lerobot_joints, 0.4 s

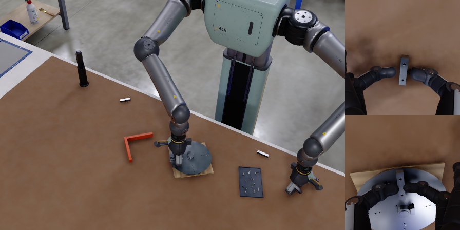R joints 79 7 -113 72 -68 -1 -63, 512 -48 25, -7 -6 -100, -77 -63 10, 5, tips 0 -14 129, 23 87 141, 0 8 130, -23 94 137. L joints 79 68 -121 98 -56 -9 -87, 382 455 3, -9 4 -100, 90 -43 -10, 21, tips 0 21 128, 23 -93 136, 0 -17 129, -23 -92 138. Torso joints 786. Base. Camera 1501 451 1477, -60 -32 -73, -49 87 2
{"right_j1.pos": 79.0, "right_j2.pos": 7.3, "right_j3.pos": -113.0, "right_j4.pos": 72.2, "right_j5.pos": -68.4, "right_j6.pos": -0.9, "right_j7.pos": -62.9, "right_grip.pos": 4, "right_thumb_x.pos": 0.0, "right_thumb_y.pos": -14.4, "right_thumb_z.pos": 128.8, "right_index_x.pos": 23.0, "right_index_y.pos": 87.1, "right_index_z.pos": 140.7, "right_middle_x.pos": 0.0, "right_middle_y.pos": 8.4, "right_middle_z.pos": 130.0, "right_ring_x.pos": -23.0, "right_ring_y.pos": 93.6, "right_ring_z.pos": 136.8, "left_j1.pos": 79.5, "left_j2.pos": 67.8, "left_j3.pos": -120.9, "left_j4.pos": 97.5, "left_j5.pos": -55.5, "left_j6.pos": -8.8, "left_j7.pos": -86.9, "left_grip.pos": 17, "left_thumb_x.pos": 0.0, "left_thumb_y.pos": 21.3, "left_thumb_z.pos": 128.4, "left_index_x.pos": 23.0, "left_index_y.pos": -93.2, "left_index_z.pos": 136.5, "left_middle_x.pos": 0.0, "left_middle_y.pos": -17.2, "left_middle_z.pos": 129.3, "left_ring_x.pos": -23.0, "left_ring_y.pos": -92.0, "left_ring_z.pos": 137.6, "t1.pos": 785.9, "forward.pos": 0.0, "left.pos": 0.0, "turn_left.pos": 0.0}

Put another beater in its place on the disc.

{"right_j1.pos": 79.0, "right_j2.pos": 7.2, "right_j3.pos": -113.0, "right_j4.pos": 72.1, "right_j5.pos": -68.4, "right_j6.pos": -0.9, "right_j7.pos": -63.0, "right_grip.pos": 0, "right_thumb_x.pos": 0.0, "right_thumb_y.pos": -11.9, "right_thumb_z.pos": 127.7, "right_index_x.pos": 23.0, "right_index_y.pos": 87.0, "right_index_z.pos": 140.8, "right_middle_x.pos": 0.0, "right_middle_y.pos": 5.0, "right_middle_z.pos": 128.5, "right_ring_x.pos": -23.0, "right_ring_y.pos": 94.2, "right_ring_z.pos": 136.3, "left_j1.pos": 79.4, "left_j2.pos": 67.8, "left_j3.pos": -120.9, "left_j4.pos": 97.5, "left_j5.pos": -55.4, "left_j6.pos": -8.8, "left_j7.pos": -87.0, "left_grip.pos": 10, "left_thumb_x.pos": 0.0, "left_thumb_y.pos": 16.4, "left_thumb_z.pos": 128.7, "left_index_x.pos": 23.0, "left_index_y.pos": -102.2, "left_index_z.pos": 129.4, "left_middle_x.pos": 0.0, "left_middle_y.pos": -13.5, "left_middle_z.pos": 130.4, "left_ring_x.pos": -23.0, "left_ring_y.pos": -103.0, "left_ring_z.pos": 128.5, "t1.pos": 785.8, "forward.pos": 0.0, "left.pos": 0.0, "turn_left.pos": 0.0}
